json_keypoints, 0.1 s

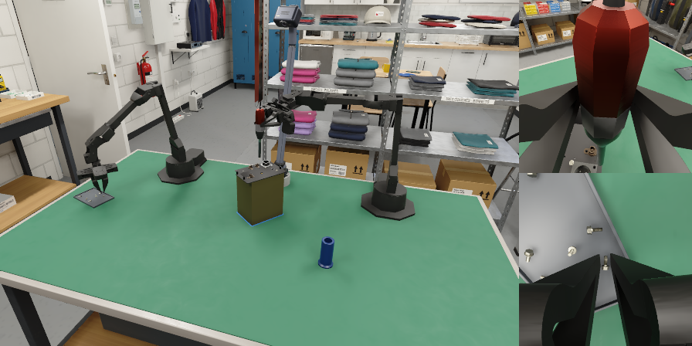R 346 -680 791, 0 0 -100, -76 65 0, 8. L 212 -27 1107, 78 -54 -32, -57 -82 1, 33. Camera 1341 318 1507, -85 -26 -45, -29 96 0
{"right": {"points": [345.9, -680.4, 910.9, 356.7, -689.5, 790.9, 335.5, -671.3, 790.8]}, "left": {"points": [119.3, 37.4, 1145.3, 197.4, -49.1, 1106.7, 227.5, -5.9, 1106.4]}}

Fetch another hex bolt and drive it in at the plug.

{"right": {"points": [345.9, -680.6, 910.9, 356.7, -689.6, 790.9, 335.5, -671.3, 790.9]}, "left": {"points": [119.3, 37.5, 1145.3, 200.3, -45.0, 1106.6, 224.6, -10.0, 1106.4]}}
